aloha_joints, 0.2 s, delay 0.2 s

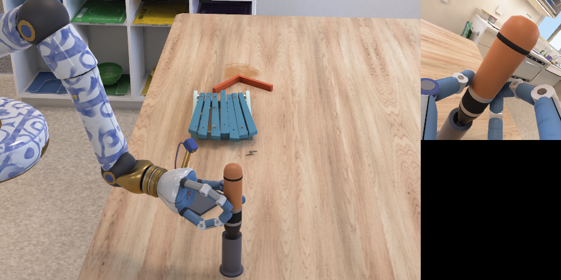R joints 31 58 7 105 -3 -70 84, 684 -283 158, 92 -40 -5, -40 -92 1, 25, tips 0 -31 146, 8 13 140, -7 13 141. Torso joints 521. Base. Camera 732 -1375 903, -7 87 -48, 100 8 0
[0.541, 1.013, 0.128, 1.837, -0.060, -1.216, 1.472, 0.17, 0.000, -0.031, 0.146, 0.008, 0.013, 0.140, -0.007, 0.013, 0.141, 0.521, 0.000, 0.000, 0.000]

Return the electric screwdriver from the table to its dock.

[0.539, 1.006, 0.131, 1.833, -0.056, -1.206, 1.471, 0.07, 0.000, -0.006, 0.136, -0.001, -0.001, 0.132, 0.002, -0.001, 0.132, 0.521, 0.000, 0.000, 0.000]
